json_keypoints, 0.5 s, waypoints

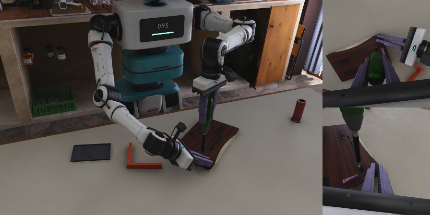R 580 -12 32, 0 82 -57, 100 0 0, 9. L 529 -3 191, 0 0 -100, 34 -94 0, 32. Base. Camera 1269 -531 774, -77 37 -52, 42 91 2
{"right": {"points": [579.4, -110.2, 100.6, 565.0, -11.8, 31.7, 594.1, -11.8, 31.8]}, "left": {"points": [528.4, -2.7, 311.1, 537.5, -27.6, 191.2, 519.6, 21.6, 191.0]}, "base": [0.0, 0.0, 0.000]}

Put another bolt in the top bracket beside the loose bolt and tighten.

{"right": {"points": [579.1, -110.4, 99.2, 564.3, -12.6, 29.8, 593.9, -12.5, 29.9]}, "left": {"points": [528.1, -3.8, 312.4, 532.3, -12.8, 192.4, 525.3, 6.3, 192.4]}, "base": [0.0, 0.1, 0.000]}
